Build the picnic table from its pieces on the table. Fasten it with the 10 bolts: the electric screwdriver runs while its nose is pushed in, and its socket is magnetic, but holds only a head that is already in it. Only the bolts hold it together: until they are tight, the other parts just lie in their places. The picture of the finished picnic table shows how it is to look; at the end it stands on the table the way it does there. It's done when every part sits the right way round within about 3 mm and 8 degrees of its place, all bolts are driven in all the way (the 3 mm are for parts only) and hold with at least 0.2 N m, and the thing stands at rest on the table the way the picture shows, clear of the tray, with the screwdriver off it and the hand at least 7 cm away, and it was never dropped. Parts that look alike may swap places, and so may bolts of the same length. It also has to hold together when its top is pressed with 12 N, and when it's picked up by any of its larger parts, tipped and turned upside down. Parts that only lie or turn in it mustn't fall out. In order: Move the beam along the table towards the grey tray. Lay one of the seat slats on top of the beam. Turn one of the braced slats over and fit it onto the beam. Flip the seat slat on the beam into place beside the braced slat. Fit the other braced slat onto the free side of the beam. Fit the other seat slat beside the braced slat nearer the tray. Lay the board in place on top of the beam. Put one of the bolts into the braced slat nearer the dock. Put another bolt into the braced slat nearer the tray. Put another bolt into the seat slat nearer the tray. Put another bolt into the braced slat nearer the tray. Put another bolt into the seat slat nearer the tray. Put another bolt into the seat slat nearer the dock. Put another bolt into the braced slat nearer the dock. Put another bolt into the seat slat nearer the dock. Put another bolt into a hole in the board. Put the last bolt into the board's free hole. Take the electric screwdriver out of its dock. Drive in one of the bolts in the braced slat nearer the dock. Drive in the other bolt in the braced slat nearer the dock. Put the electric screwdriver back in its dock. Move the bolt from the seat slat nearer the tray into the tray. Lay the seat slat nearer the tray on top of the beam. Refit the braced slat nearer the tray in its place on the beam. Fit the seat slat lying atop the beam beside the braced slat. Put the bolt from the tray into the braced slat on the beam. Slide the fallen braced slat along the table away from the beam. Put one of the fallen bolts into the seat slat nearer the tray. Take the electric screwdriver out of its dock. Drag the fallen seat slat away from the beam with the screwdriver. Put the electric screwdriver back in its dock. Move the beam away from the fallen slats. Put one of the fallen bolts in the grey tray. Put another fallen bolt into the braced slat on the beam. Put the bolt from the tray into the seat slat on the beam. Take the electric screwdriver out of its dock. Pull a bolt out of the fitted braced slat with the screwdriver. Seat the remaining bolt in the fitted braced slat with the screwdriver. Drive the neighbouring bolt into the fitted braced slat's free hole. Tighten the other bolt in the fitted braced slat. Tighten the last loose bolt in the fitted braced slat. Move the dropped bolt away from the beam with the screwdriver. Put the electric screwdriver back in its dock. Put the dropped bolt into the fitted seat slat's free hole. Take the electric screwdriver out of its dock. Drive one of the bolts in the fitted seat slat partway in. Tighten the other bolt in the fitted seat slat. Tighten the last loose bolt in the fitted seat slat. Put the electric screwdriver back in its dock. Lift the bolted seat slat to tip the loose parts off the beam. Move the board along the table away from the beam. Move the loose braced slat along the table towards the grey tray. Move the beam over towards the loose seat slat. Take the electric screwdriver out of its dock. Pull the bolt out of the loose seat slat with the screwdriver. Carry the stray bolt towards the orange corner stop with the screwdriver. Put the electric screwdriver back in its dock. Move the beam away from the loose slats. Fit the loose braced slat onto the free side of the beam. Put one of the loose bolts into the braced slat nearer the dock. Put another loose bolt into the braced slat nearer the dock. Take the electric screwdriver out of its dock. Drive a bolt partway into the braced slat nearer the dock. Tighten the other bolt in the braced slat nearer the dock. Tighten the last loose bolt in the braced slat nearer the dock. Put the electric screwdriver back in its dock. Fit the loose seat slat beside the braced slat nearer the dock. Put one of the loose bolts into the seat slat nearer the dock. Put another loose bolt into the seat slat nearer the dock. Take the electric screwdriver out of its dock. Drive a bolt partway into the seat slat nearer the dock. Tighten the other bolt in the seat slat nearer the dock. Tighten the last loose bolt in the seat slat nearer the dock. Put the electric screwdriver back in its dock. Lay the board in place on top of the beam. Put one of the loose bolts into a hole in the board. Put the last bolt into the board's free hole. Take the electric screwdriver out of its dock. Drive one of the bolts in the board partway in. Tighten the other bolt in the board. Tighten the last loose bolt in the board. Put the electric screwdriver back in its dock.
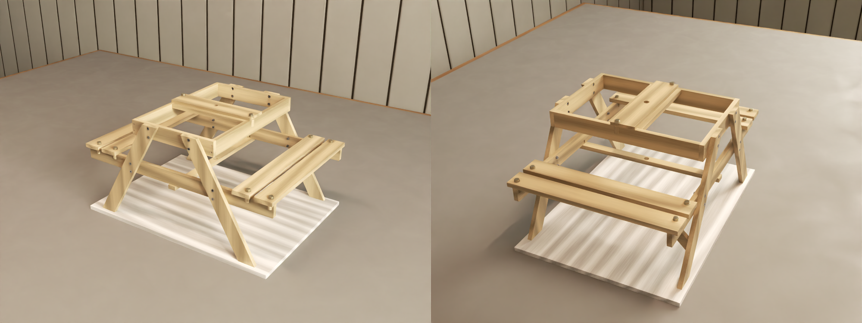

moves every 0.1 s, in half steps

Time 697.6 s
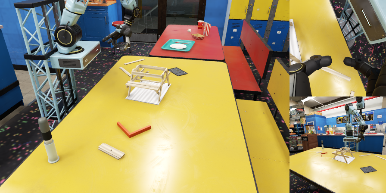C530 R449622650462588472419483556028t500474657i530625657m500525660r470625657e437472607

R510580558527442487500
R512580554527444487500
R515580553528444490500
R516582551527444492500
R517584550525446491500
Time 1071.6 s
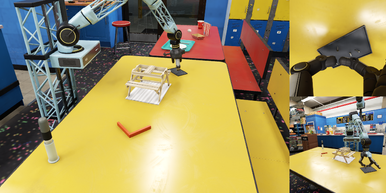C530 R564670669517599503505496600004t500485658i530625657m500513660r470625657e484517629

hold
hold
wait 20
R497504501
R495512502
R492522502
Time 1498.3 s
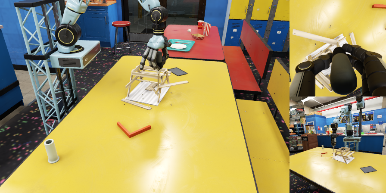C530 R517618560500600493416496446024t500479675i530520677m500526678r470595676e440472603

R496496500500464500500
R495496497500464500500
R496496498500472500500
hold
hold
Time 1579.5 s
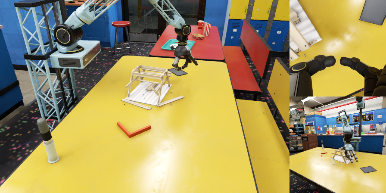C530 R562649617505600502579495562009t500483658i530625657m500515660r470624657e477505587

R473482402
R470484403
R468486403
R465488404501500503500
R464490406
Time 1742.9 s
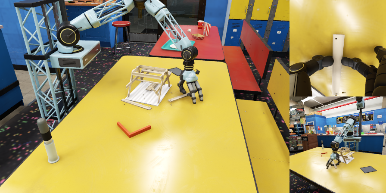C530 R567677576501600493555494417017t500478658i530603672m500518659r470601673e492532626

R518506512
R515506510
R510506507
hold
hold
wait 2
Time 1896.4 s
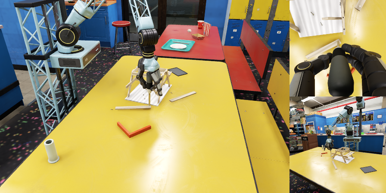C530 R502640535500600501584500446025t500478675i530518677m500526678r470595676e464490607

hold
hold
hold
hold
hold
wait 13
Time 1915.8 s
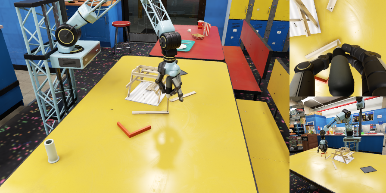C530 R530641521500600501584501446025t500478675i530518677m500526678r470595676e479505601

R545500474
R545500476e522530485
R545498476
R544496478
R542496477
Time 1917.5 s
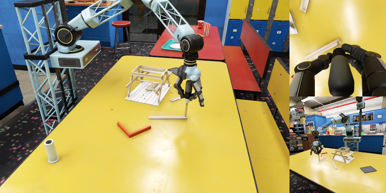C530 R553641509500600501584500446025t500478675i530518677m500526678r470595676e489522591

hold
hold
hold
R500498500
R500500500
R500502500
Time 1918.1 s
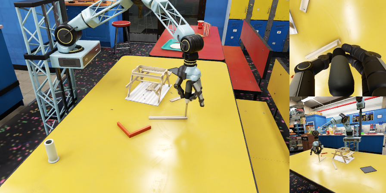C530 R553642509500600501584500446025t500478675i530518677m500526678r470595676e489522590

R500502500
R500502500
R500502500
R500504500
hold
hold
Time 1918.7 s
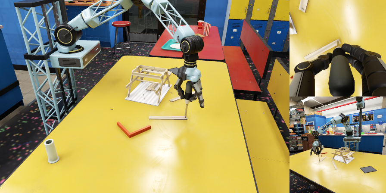C530 R553643509500600501584500446025t500478675i530518677m500526678r470595676e489523590

hold
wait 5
R498500499
R496500500499500497500
R484502500500500487500
R470504502500500475500
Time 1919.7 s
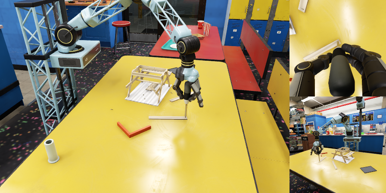C530 R551643509507600501584495446025t500478675i530518677m500526678r470595676e487520590

R457506500500500466500
R453510502500500462500
R456514501499500463500e436432450
R461514502497500467500
R471510503499500477500i500482493
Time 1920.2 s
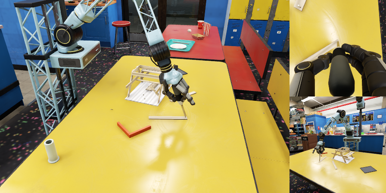C530 R541645509536593500579469446025t500478675i530518677m500526678r470595676e471500579

R485498499499500488500
R501490498500500500500
R512478499501500507500
R513474500502500510500
R512472499501500512500
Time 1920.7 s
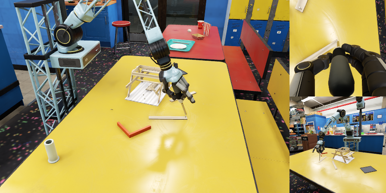C530 R541642509536593500579469446025t500478675i530518677m500526678r470595676e469498579

R509478500500500509500
R504488500
hold
hold
hold
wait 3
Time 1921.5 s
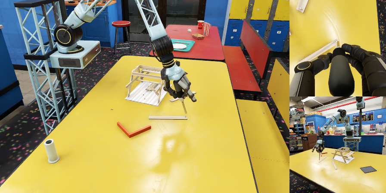C530 R542640509533594500580472446025t500478675i530518677m500526678r470595676e471499582

hold
hold
hold
hold
hold
hold
hold
hold
hold
hold
hold
hold
hold
hold
hold
hold
Rm500479492
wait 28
R498496499
R492492498502502501500
R481486492
R462482482501504503500
R443480472500508504500
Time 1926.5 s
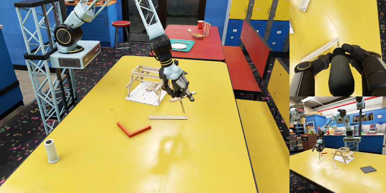C530 R538638507532595500579473445025t500478675i530518677m500526678r470595676e469497582

R428478466502510505500
R416478462503512504500e475478491
R409478458502514505500
R407478457503514506500
R406480454503514506500
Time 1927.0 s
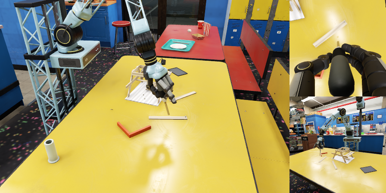C530 R518633498529596498574476436025t500478675i530518677m500526678r470595676e462491579

R406482454503512506500
R406480454501512507500
R409480454501512507500e483490484
R412480453503514506500
R414484454503514506500
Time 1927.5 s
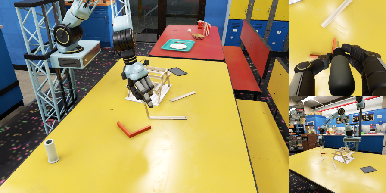C530 R491628484523597497566482427025t500478675i530518677m500526678r470595676e455487573

R409486454502514505500
R409486454502512505500e487500477
R409484454502512508500
R411482455502514508500
R408480455502514505500
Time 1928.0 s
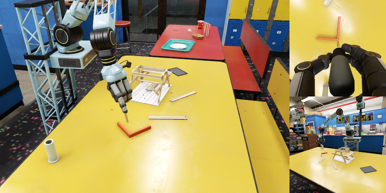C530 R466624471517598496557487419025t500478675i530518677m500526678r470595676e451486566

R403482453502514505500
R407482453502512505500e491508466
R412482453502512505500
R413482456502514505500
R409480454501514507500
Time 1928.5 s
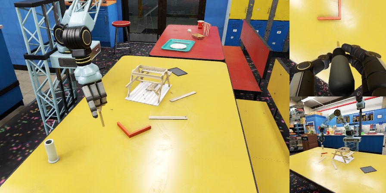C530 R444620460513599496548490413025t500478675i530518677m500526678r470595676e447487557

R409482454502512508500
R411482455503512506500e489516458
R410482456502514505500
R412480457502514505500
R412482457502514505500
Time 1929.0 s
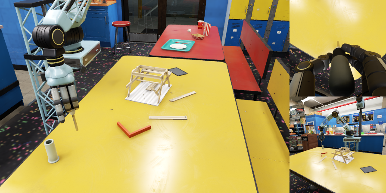C530 R416615446506600497536495407025t500478675i530518677m500526678r470595676e442491545

R413486456502512505500e484522453
R414488456502512505500
R419490461502512505500
R437498469500508504500
R461504479498506504500
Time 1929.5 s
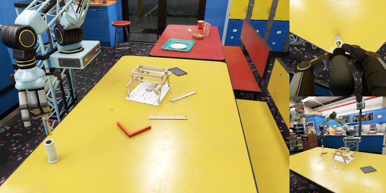C530 R395613435501600499526499403024t500478675i530518677m500526678r470595676e437497532

R484508492
R496506498
R500502500500500500500
hold
hold
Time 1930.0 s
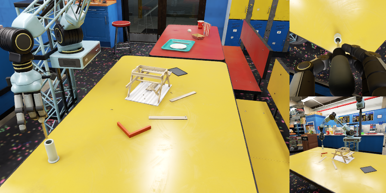C530 R393615434500600498524498403024t500478675i530518677m500526678r470595676e437498530

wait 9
R499500502
R501504503
R502512501e506508494
R501520498
R500534500499500497500
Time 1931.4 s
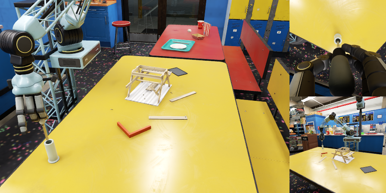C530 R393617434500600498524498403024t500478675i530518677m500526678r470595676e438500529

R500546500
R501558503
R504566502e511532476
R502566501
R497558501
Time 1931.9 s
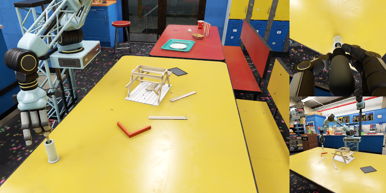C530 R393633434502600499524498403024t500478675i530518677m500526678r470595676e439507523

R496544503
R499532502
R502520501
R502510501
R500502500
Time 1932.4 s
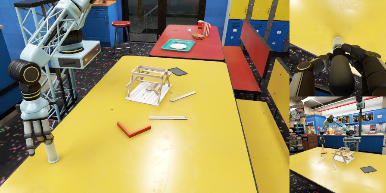C530 R393643434502600498524498403024t500478675i530518677m500526678r470595676e438510520

hold
hold
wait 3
R500500500
R500502500
R500504500
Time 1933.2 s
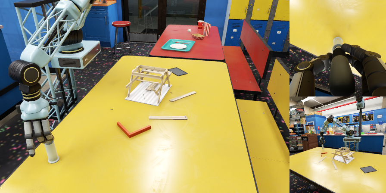C530 R393644434502600498524498403024t500478675i530518677m500526678r470595676e438511519

R500498500
hold
hold
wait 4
R500500500t500518493i500486494m500483494
Rt500507498i500494498m500493498
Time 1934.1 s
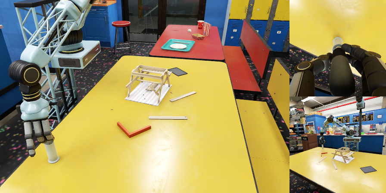C530 R393644434502600498524498403025t500478675i530518677m500526678r470595676e438511519

Rt500499500i500501500m500501500
hold
R500498500t500500499i500501500m500501500
Ri500501500m500501500
Rt500499500i500502500m500502500
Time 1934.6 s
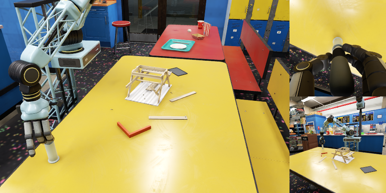C530 R393644434502600498524498403030t500475675i530520678m500528678r470595676e438511519

Rt500494500i500509500m500507500r500508496
Rt500488500i500516500m500511500r500516491
Rt500485500i500518500m500512500r500517490
Ri500512500m500508500r500516490
Ri500505500m500503500r500512491
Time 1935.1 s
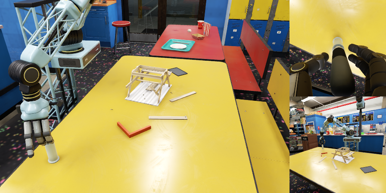C530 R393644434502600498524498403055t500462675i530538678m500540678r470613666e438510519

Rm500499500r500510492
R500494500r500508494
R500486500m500498500
R500472500
R500460500
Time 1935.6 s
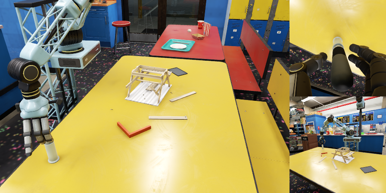C530 R393641434502600498524498403057t500459675i530539678m500539678r470625657e438509521

R499440502
R499422502e499466531
R499408502
R502406501
R500414500
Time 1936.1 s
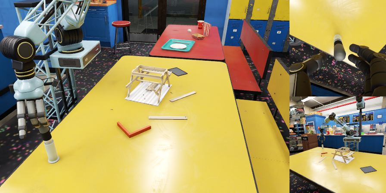C530 R393620434502600498524497403057t500459675i530539678m500539678r470624657e436499529

R498426499e496476525
R498446499
R501466498
R500484500
hold
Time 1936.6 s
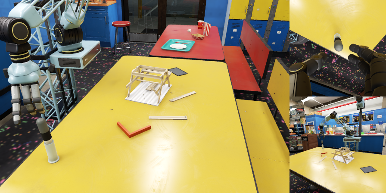C530 R393607434502600498524497403057t500459675i530539678m500539678r470624657e435494533

hold
R500500500
hold
Rt500500501
Rt500491504i500509503m500508503r500495505
Rt500474506i500520504m500520504r500486511
Rt500457502i500539502m500539502r500474517
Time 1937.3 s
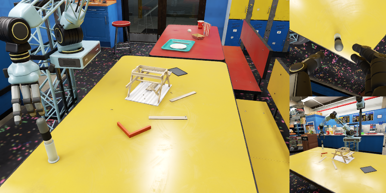C530 R393607434502600498524498403074t500450679i530547681m500547681r470619662e435494533

Rt500460498i500538498m500539498r500476514
Rt500469495i500527497r500479511
Rt500485496i500516497m500516496r500489505
Rt500493497i500509498
Rm500505499
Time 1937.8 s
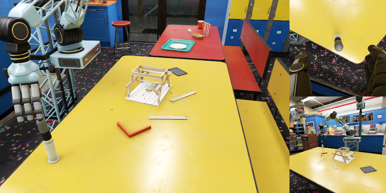C530 R393607434502600498524498403152t500409677i530589678m500589678r470592678e435494533

hold
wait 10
Rt500501500i500499500r500499500
R507500504t500504500i500496500m500496500r500496500
R516504508500502500500t500507500i500493500m500492500r500492500
R532510517499504502500t500509500i500491500m500490500r500490500
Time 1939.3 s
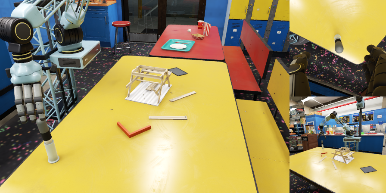C530 R395608435502600498523498403148t500413676i530584678m500584678r470584678e436494534

R550516525499506502500t500510500i500490500m500490500r500490500
R569522532500508500500t500509500i500489500m500490500r500490500e540500535
R581526539500508500500t500508500i500489500m500490500r500490500
R587528542500508500500t500507500i500489500m500489500r500489500
R587528542498510499500t500506500i500489500m500489500r500489500e548506546
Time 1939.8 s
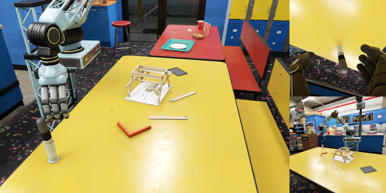C530 R415614445501600497516497401119t500426677i530568678m500568678r470568678e446494544

R585530541498510499500t500507500i500489500m500489500r500489500
R587530540500510500500t500507499i500489500m500489500r500489500
R587530542500510500500t500508499i500489500m500489500r500489500
R585532541500510500500t500509499i500489500m500489500r500488500
R585532541500508500500t500509500i500488500m500489500r500488500e544516544
